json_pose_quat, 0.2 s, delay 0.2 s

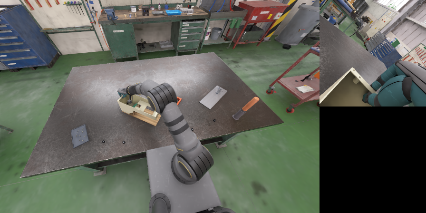R 585 316 894, 20 28 -94, 55 76 34, 0, tips 13 35 103, 14 43 105, 5 37 53. Base. Camera 13 146 1492, 58 -12 -81, -20 -98 0
{"arm": {"position": [0.585, 0.316, 0.894], "rotation": [0.053, 0.301, 0.938, 0.166], "gripper": 0.000, "thumb": [0.013, 0.035, 0.103], "index": [0.014, 0.043, 0.105], "middle": [0.005, 0.037, 0.053]}, "base": [0.000, 0.000, 0.000]}

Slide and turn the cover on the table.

{"arm": {"position": [0.524, 0.349, 0.898], "rotation": [0.034, 0.188, 0.967, 0.170], "thumb": [0.017, 0.060, 0.090], "index": [0.021, 0.014, 0.088]}}
